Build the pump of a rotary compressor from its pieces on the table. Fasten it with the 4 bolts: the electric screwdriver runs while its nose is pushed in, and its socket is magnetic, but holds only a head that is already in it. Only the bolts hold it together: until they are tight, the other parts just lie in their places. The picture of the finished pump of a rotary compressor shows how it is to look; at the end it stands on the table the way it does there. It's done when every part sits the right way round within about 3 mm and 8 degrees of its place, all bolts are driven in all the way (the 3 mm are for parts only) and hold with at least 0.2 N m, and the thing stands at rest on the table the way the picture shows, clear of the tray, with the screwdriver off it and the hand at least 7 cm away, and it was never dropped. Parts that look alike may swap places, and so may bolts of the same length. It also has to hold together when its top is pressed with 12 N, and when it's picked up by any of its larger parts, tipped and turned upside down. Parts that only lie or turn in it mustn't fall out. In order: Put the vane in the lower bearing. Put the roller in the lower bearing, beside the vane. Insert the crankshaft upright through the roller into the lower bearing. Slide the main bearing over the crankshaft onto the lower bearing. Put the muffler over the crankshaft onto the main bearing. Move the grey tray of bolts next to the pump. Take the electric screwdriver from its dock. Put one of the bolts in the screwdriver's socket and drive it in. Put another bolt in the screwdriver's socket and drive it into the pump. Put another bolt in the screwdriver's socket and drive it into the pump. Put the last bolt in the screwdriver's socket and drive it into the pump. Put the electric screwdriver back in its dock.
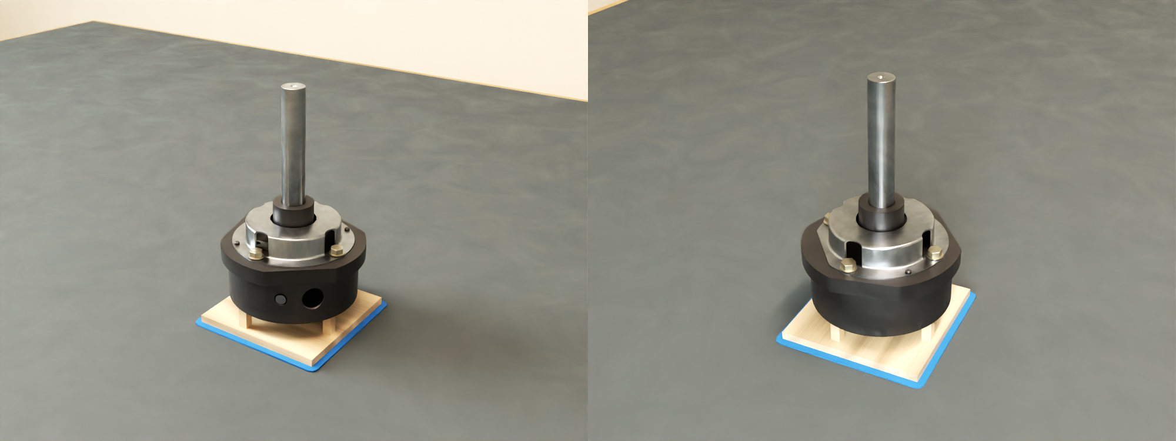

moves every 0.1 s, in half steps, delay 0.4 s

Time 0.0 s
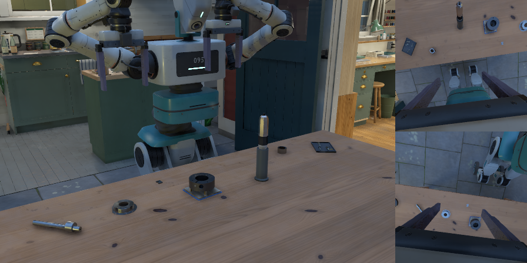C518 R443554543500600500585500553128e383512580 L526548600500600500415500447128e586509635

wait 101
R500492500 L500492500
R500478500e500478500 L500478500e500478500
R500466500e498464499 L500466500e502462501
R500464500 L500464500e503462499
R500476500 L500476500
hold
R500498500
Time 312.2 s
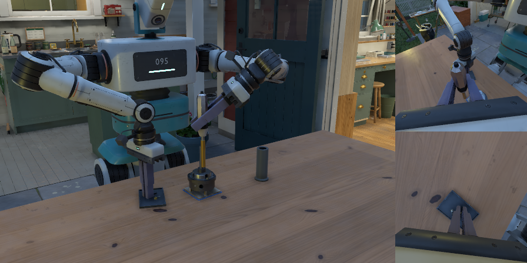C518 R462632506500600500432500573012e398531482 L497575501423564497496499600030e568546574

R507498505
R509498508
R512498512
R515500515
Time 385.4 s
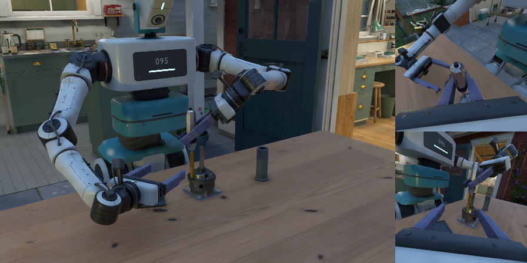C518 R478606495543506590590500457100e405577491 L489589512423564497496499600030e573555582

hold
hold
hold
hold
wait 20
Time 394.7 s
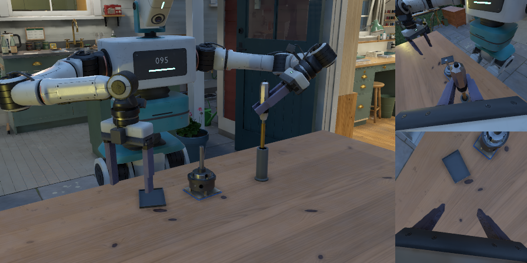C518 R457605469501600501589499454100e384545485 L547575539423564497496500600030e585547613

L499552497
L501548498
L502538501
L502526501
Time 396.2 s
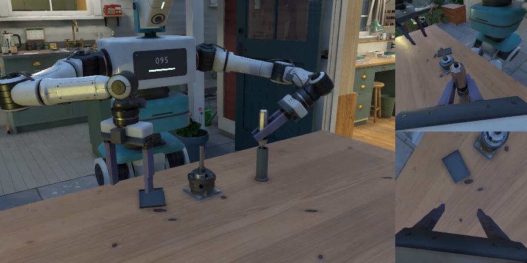C518 R457605469501600501589499454100e384545485 L547596538423564497496500600030e584555614

L499510502
L499510502
L502510501
L502510501
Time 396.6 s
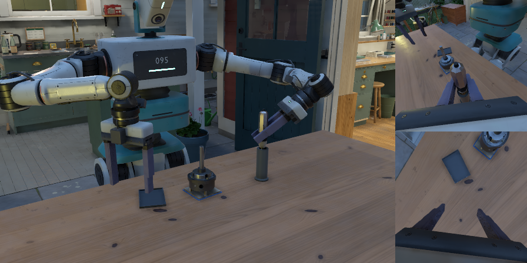C518 R457605469501600501589499454100e384545485 L547598538423564497496500600030e584555614

L500510500
L499508502
L500498500500500500500
L499498502
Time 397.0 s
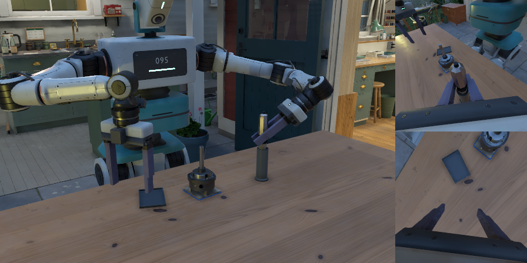C518 R457605469501600501589499454100e384545485 L548600538423564497496500600030e584556614

hold
hold
hold
hold
hold
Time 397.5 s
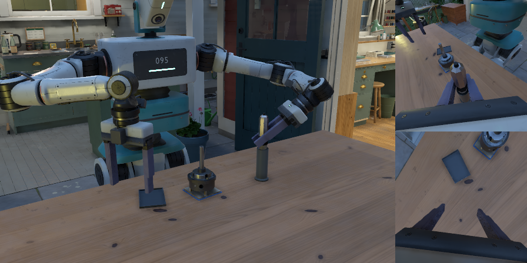C518 R457605469501600501589499454100e384545485 L548601538423564497496500600030e584556614

L498500504502500501526
hold
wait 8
L503500499
L507498499
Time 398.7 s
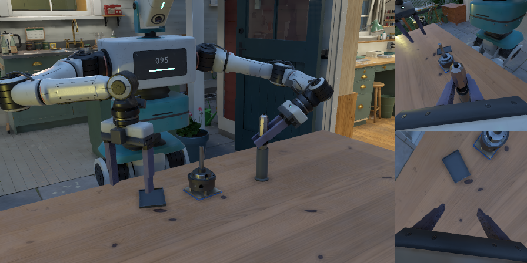C518 R457605469501600501589499454100e384545485 L547601539423564497496500600043e584556615

L515498500
L528496501
L538496503
L545494502
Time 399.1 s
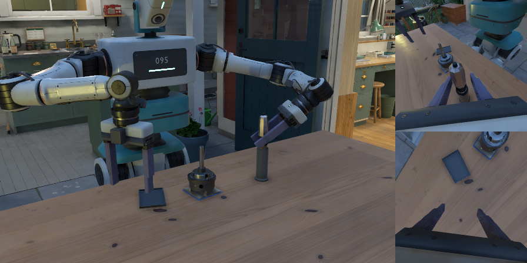C518 R457605469501600501589499454100e384545485 L548601539423564497496500600056e584556614

L549494503
L547494503
L539494501
L526496500
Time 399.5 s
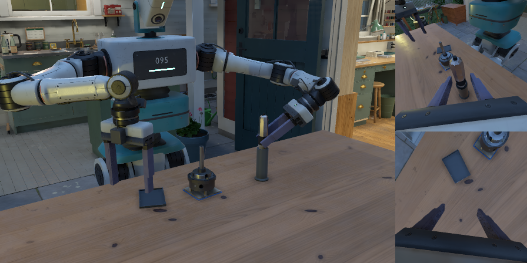C518 R457605469501600501589499454100e384545485 L554600539423563497496500600056e584556613

L515498500
hold
hold
hold
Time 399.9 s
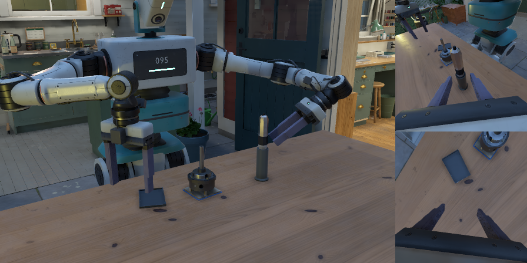C518 R457605469501600501589499454100e384545485 L563599539423563497496500600056e584555610

hold
hold
hold
hold
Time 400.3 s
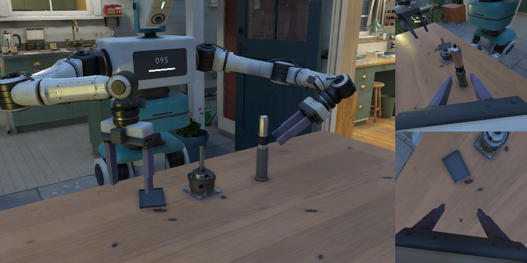C518 R457605469501600501589499454100e384545485 L565598539423564497496500600056e584554609

hold
hold
hold
hold
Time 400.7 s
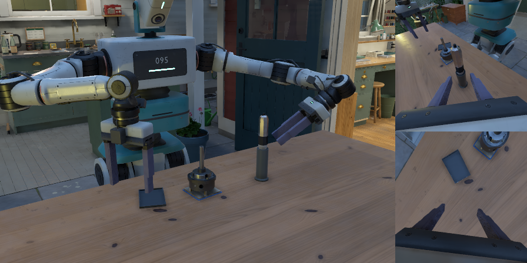C518 R457605469501600501589499454100e384545485 L565598539423564497496500600056e584554609

hold
hold
hold
hold
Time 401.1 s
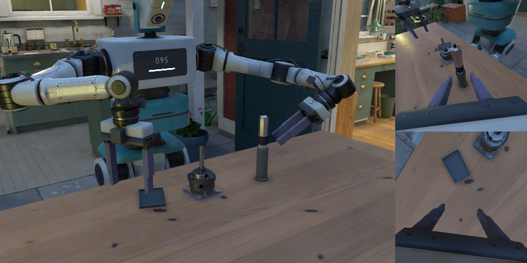C518 R457605469501600501589499454100e384545485 L565598539423564497496500600056e584554609

done
